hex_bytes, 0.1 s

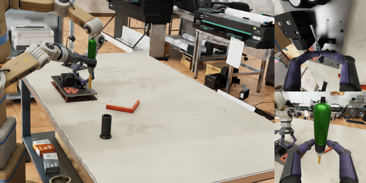R -168 443 1649, 66 25 70, 73 1 -69, 27, tips 0 -22 145, 0 22 146. L -241 634 1909, -28 89 -35, 88 39 29, 2, tips 0 11 130, 0 -8 130. Base. Camera 1457, 3 33 94, 100 -8 0

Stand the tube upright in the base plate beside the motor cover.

800800800800800800E70800800800800800800800800800800800800FD480082D81A8007CD813800800800
